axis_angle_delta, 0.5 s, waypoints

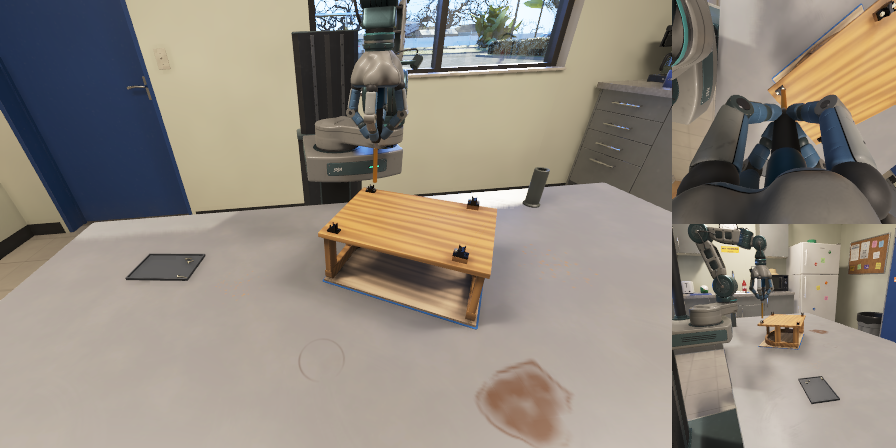R 355 51 279, 0 0 -100, 88 -47 0, 16, tips 0 -17 155, 18 0 155, 0 18 155, -18 0 155. Base. Camera 1024 -125 448, -86 10 -51, 14 99 -4

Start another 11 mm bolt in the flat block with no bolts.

position: 1.2 -18.5 0.9; rotation: -0.01 0.01 -1.00 28.1; gripper: 0.1; thumb: 0.1 1.9 -1.1; index: -3.2 -0.3 -2.3; middle: 0.4 -3.2 -2.3; ring: 3.1 -0.3 -2.1
base: 0.0 0.0 0.0
